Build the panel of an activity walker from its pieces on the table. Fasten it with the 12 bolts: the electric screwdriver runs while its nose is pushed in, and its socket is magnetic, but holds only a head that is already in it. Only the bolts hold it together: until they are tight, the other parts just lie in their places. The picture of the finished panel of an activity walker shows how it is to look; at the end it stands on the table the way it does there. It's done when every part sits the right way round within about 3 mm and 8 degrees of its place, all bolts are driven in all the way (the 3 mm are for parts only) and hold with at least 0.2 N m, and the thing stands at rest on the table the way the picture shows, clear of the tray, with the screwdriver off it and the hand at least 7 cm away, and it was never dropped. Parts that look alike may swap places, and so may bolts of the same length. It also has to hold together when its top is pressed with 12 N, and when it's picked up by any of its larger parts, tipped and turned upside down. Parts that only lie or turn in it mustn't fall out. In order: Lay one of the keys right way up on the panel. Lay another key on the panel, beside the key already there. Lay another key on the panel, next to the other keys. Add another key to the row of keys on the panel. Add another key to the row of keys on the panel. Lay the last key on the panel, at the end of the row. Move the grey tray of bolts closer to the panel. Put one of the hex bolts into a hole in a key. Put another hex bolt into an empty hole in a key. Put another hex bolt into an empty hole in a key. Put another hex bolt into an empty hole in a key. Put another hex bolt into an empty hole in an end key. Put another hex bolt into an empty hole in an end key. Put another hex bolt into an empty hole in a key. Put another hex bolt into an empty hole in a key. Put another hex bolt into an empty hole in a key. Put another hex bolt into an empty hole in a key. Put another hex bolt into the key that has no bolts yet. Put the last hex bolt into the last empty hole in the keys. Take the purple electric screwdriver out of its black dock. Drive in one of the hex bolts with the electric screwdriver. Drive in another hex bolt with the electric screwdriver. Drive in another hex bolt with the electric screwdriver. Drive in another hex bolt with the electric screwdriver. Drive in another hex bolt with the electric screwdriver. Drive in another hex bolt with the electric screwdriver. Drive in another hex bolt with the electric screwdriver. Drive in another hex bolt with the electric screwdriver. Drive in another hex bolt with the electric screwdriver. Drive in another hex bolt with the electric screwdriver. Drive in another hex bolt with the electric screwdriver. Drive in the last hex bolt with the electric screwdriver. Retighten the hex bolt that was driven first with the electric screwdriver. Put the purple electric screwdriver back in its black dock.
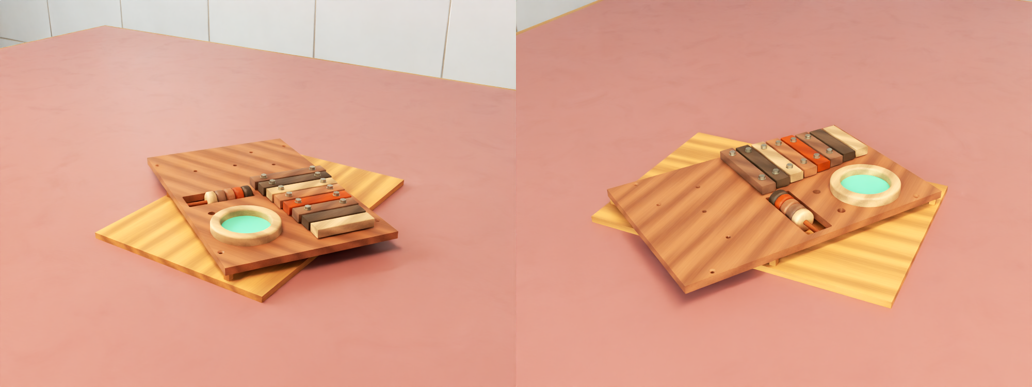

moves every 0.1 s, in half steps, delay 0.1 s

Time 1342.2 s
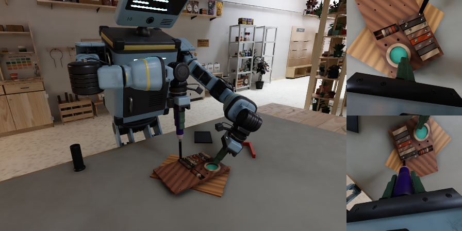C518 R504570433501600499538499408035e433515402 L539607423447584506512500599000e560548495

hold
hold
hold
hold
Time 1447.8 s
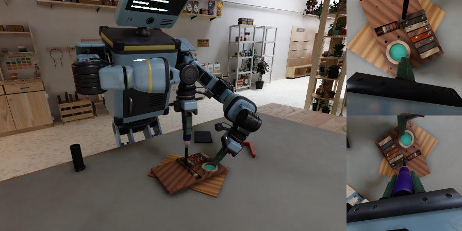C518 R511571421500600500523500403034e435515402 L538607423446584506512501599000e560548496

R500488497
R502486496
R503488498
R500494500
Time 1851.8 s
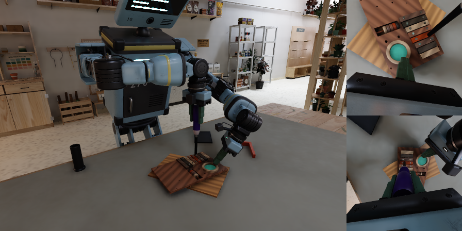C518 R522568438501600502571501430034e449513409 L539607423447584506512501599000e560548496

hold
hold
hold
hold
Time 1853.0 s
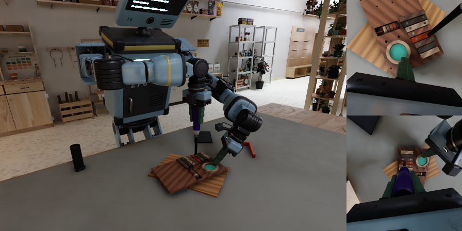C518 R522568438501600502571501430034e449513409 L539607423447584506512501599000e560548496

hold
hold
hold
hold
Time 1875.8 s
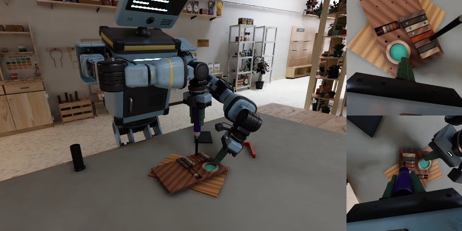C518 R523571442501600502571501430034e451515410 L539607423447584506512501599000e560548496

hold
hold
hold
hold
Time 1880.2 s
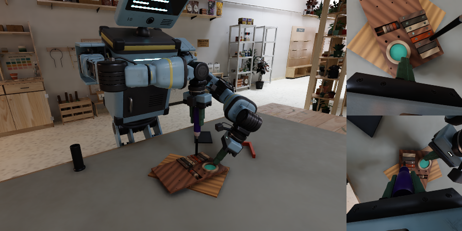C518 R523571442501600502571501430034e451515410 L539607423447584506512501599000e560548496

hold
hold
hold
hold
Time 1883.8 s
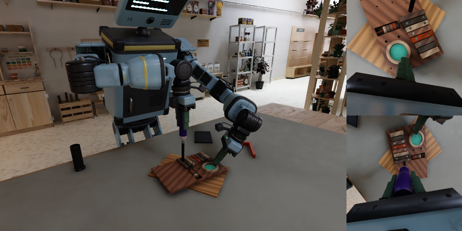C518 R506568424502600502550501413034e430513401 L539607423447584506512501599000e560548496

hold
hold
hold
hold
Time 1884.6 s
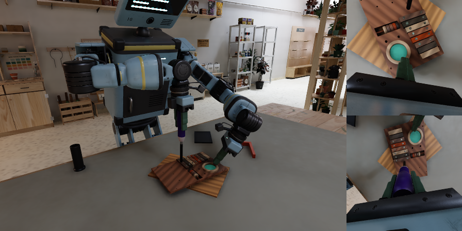C518 R505568423502600502549501413034e430513401 L539607423447584506512501599000e560548496

hold
hold
hold
hold
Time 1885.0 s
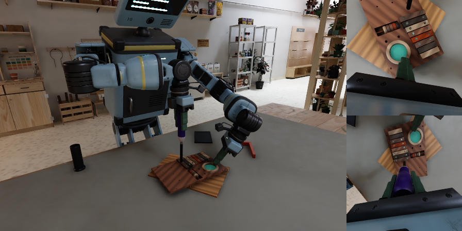C518 R505568423502600502549501413034e430513401 L539607423447584506512501599000e560548496

hold
hold
hold
R500500497
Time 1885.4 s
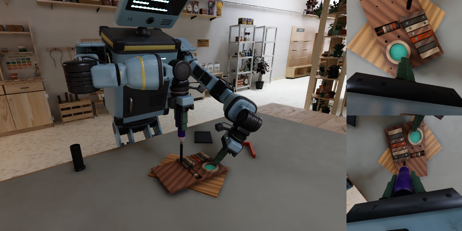C518 R505568423502600502549501413034e430513401 L539607423447584506512501599000e560548496

hold
hold
hold
hold
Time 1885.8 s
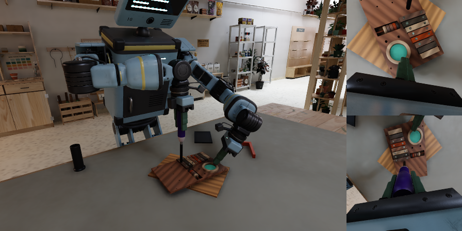C518 R505568423502600502549501413034e430513401 L539607423447584506512501599000e560548496

hold
hold
hold
hold
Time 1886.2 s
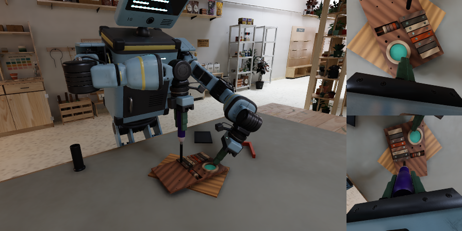C518 R505568423502600502549501413034e430513401 L539607423447584506512501599000e560548496

hold
hold
hold
hold
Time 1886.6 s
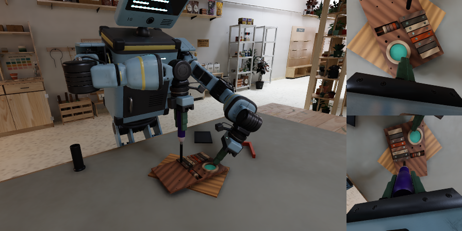C518 R505568423502600502549501413034e430513401 L539607423447584506512501599000e560548496

hold
hold
hold
hold
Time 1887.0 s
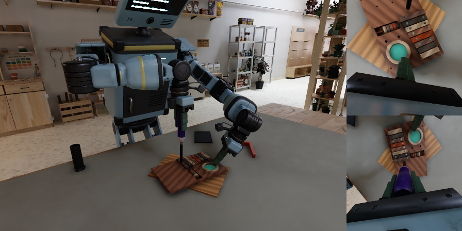C518 R505568423502600502549501413034e430513401 L539607423447584506512501599000e560548496

hold
hold
hold
hold
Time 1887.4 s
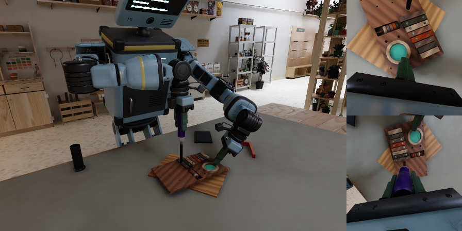C518 R505568423502600502549501413034e430513401 L539607423447584506512501599000e560548496

hold
hold
hold
hold
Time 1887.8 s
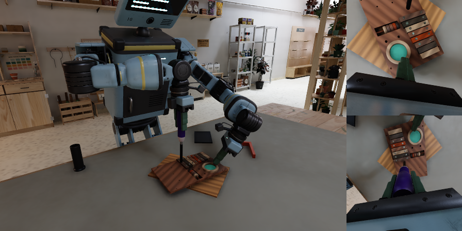C518 R505568423502600502549501413034e430513401 L539607423447584506512501599000e560548496

hold
hold
hold
hold
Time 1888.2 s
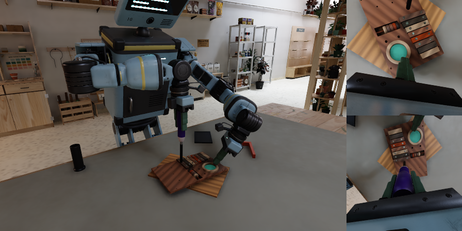C518 R505568423502600502549501413034e430513401 L539607423447584506512501599000e560548496

hold
hold
hold
hold
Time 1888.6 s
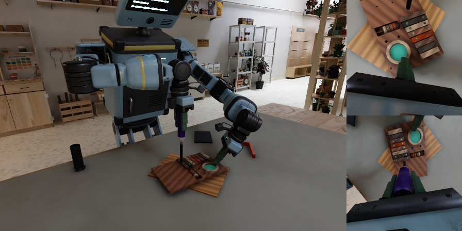C518 R505568423502600502549501413034e430513401 L539607423447584506512501599000e560548496

hold
hold
hold
hold
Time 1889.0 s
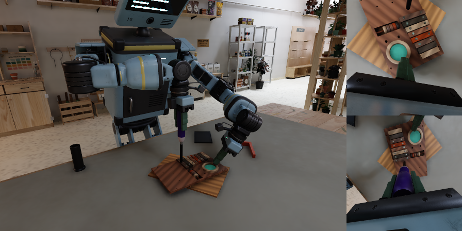C518 R505568423502600502549501413034e430513401 L539607423447584506512501599000e560548496

hold
hold
hold
hold
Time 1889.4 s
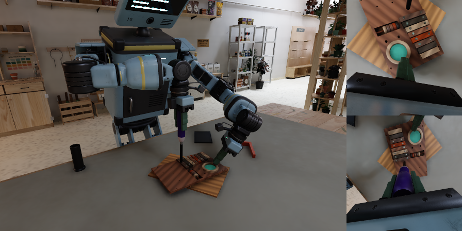C518 R505568423502600502549501413034e430513401 L539607423447584506512501599000e560548496

hold
hold
hold
hold
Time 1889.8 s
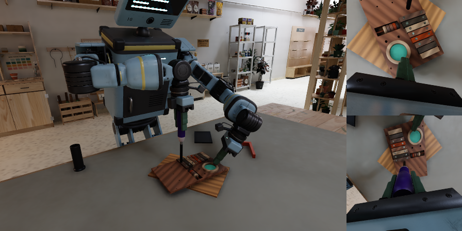C518 R505568423502600502549501413034e430513401 L539607423447584506512501599000e560548496

hold
hold
hold
hold
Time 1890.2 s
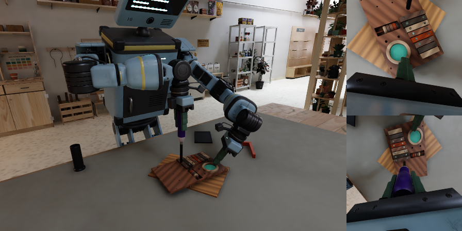C518 R505568423502600502549501413034e430513401 L539607423447584506512501599000e560548496

hold
hold
hold
hold
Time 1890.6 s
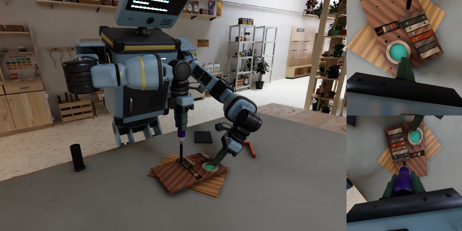C518 R505568423502600502549501413034e430513401 L539607423447584506512501599000e560548496

hold
hold
hold
hold
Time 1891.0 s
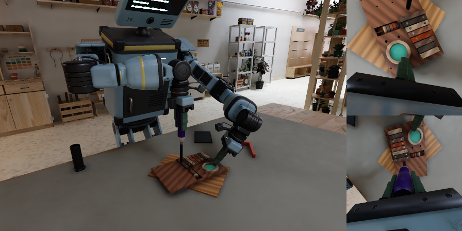C518 R505568423502600502549501413034e430513401 L539607423447584506512501599000e560548496

hold
hold
hold
hold
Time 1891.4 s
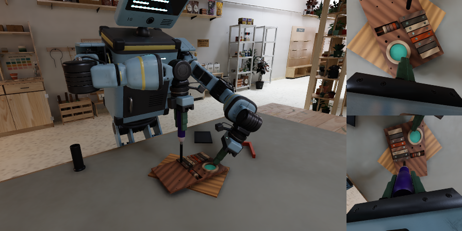C518 R505568423502600502549501413034e430513401 L539607423447584506512501599000e560548496

hold
hold
hold
hold
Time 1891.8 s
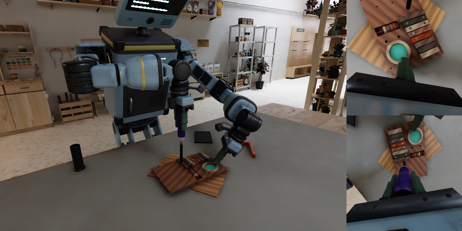C518 R505568423502600502549501413034e430513401 L539607423447584506512501599000e560548496

hold
hold
hold
hold
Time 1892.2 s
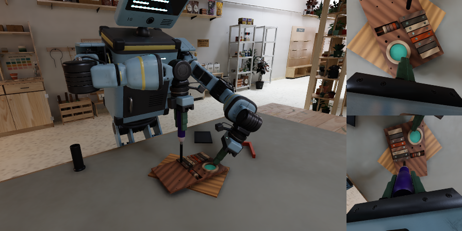C518 R505568423502600502549501413034e430513401 L539607423447584506512501599000e560548496

hold
hold
hold
hold
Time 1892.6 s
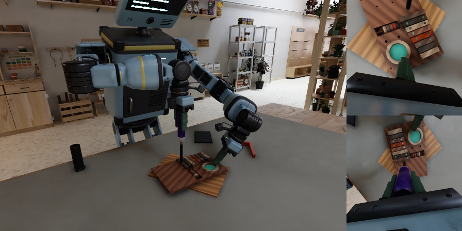C518 R505568423502600502549501413034e430513401 L539607423447584506512501599000e560548496

hold
hold
hold
hold
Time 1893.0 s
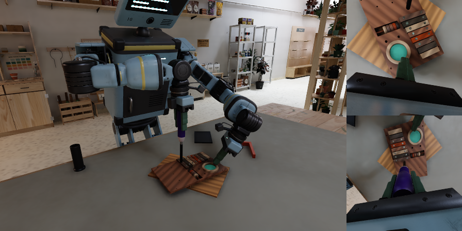C518 R505568423502600502549501413034e430513401 L539607423447584506512501599000e560548496

hold
hold
hold
hold
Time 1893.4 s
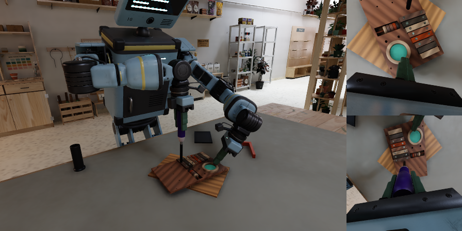C518 R505568423502600502549501413034e430513401 L539607423447584506512501599000e560548496

hold
hold
hold
hold
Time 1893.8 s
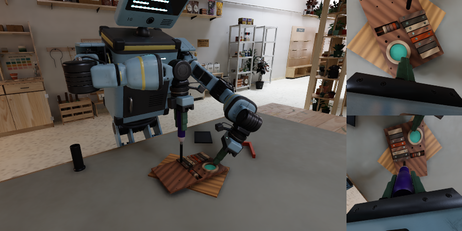C518 R505568423502600502549501413034e430513401 L539607423447584506512501599000e560548496

hold
hold
hold
hold
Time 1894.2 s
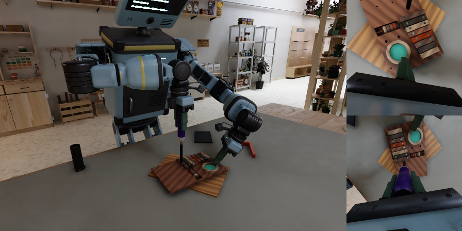C518 R505568423502600502549501413034e430513401 L539607423447584506512501599000e560548496

hold
hold
hold
hold
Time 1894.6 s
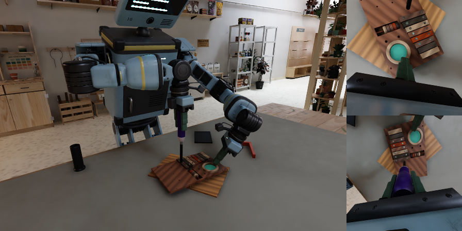C518 R505568423502600502549501413034e430513401 L539607423447584506512501599000e560548496

hold
hold
hold
hold
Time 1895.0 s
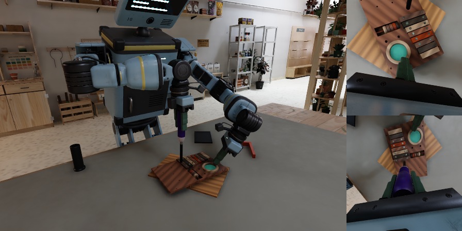C518 R505568423502600502549501413034e430513401 L539607423447584506512501599000e560548496

hold
hold
hold
hold
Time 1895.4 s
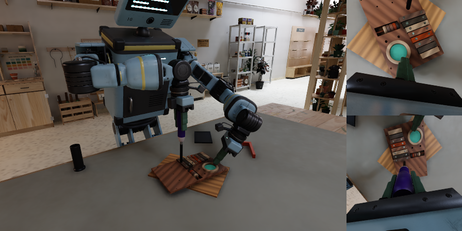C518 R505568423502600502549501413034e430513401 L539607423447584506512501599000e560548496

hold
hold
hold
hold
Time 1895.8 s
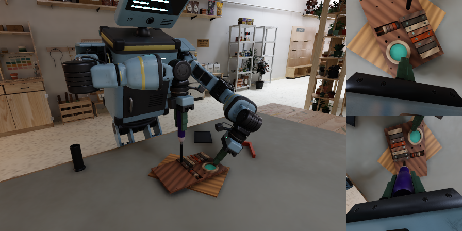C518 R505568423502600502549501413034e430513401 L539607423447584506512501599000e560548496

hold
hold
hold
hold
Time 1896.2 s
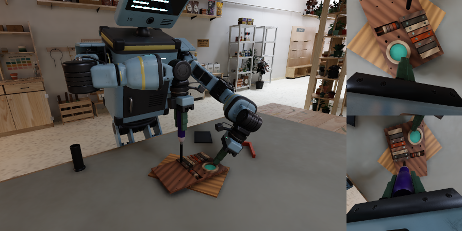C518 R505568423502600502549501413034e430513401 L539607423447584506512501599000e560548496

hold
hold
hold
hold
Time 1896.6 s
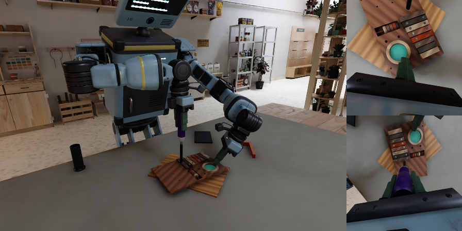C518 R505568423502600502549501413034e430513401 L539607423447584506512501599000e560548496

hold
hold
hold
hold
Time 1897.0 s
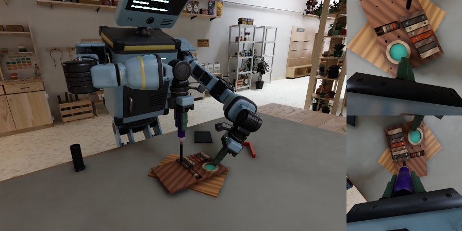C518 R505568423502600502549501413034e430513401 L539607423447584506512501599000e560548496

hold
hold
hold
hold
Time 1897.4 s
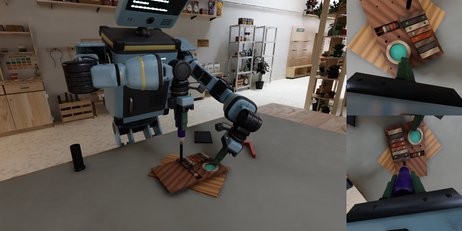C518 R505568423502600502549501413034e430513401 L539607423447584506512501599000e560548496

hold
hold
hold
hold
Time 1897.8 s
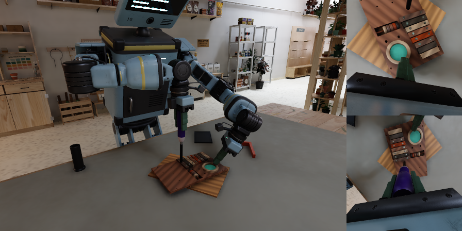C518 R505568423502600502549501413034e430513401 L539607423447584506512501599000e560548496

hold
hold
hold
hold
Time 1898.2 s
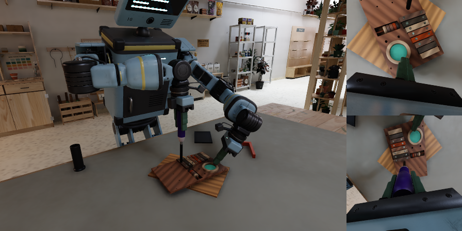C518 R505568423502600502549501413034e430513401 L539607423447584506512501599000e560548496

hold
hold
hold
hold
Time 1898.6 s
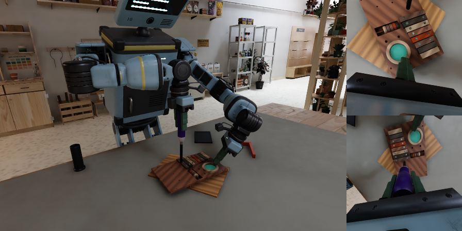C518 R505568423502600502549501413034e430513401 L539607423447584506512501599000e560548496

hold
hold
hold
hold
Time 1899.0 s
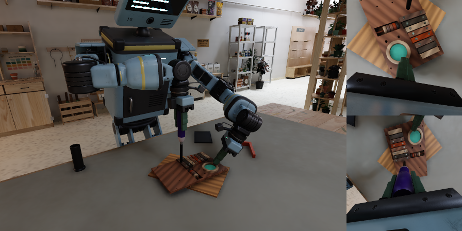C518 R505568423502600502549501413034e430513401 L539607423447584506512501599000e560548496

hold
hold
hold
hold
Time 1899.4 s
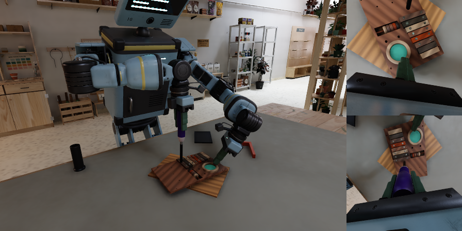C518 R505568423502600502549501413034e430513401 L539607423447584506512501599000e560548496

hold
hold
hold
hold
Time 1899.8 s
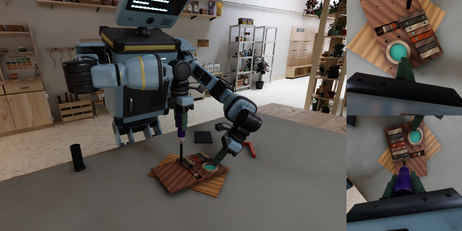C518 R505568423502600502549501413034e430513401 L539607423447584506512501599000e560548496

hold
hold
hold
hold
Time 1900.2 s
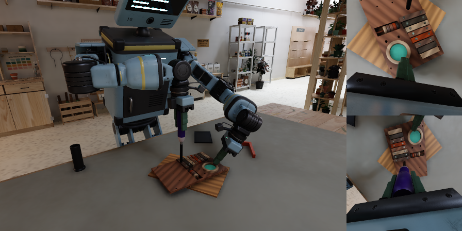C518 R505568423502600502549501413034e430513401 L539607423447584506512501599000e560548496

hold
hold
hold
hold
